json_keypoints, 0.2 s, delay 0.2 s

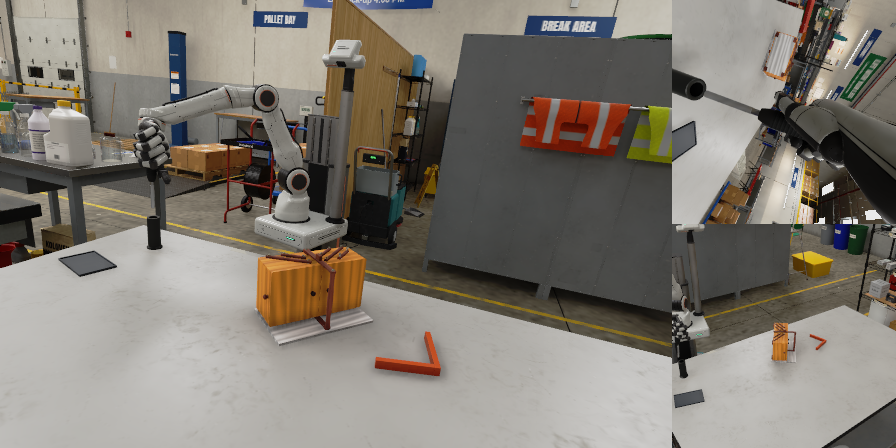R 742 -66 280, 91 22 -36, -24 97 0, 0, tips 90 137 112, 31 66 112, 7 60 92, -17 67 94, -41 64 78. Base. Camera 1332 1049 503, -81 -51 -30, -56 82 10
{"arm": {"points": [632.7, -92.2, 322.8, 744.0, -75.5, 279.9, 739.2, -56.1, 279.8], "thumb": [90.2, 136.8, 112.3], "index": [31.0, 66.2, 111.9], "middle": [7.3, 59.7, 92.3], "ring": [-16.9, 66.7, 93.9], "little": [-41.2, 64.2, 78.4]}, "base": [0.0, 0.0, 0.000]}

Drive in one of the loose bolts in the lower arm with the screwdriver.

{"arm": {"points": [632.8, -92.2, 323.7, 743.8, -75.5, 280.1, 739.0, -56.1, 280.1], "thumb": [91.6, 136.1, 113.7], "index": [31.0, 65.5, 108.0], "middle": [7.3, 60.0, 88.7], "ring": [-17.9, 66.7, 91.4], "little": [-41.2, 64.2, 77.6]}, "base": [-0.1, 0.1, 0.000]}
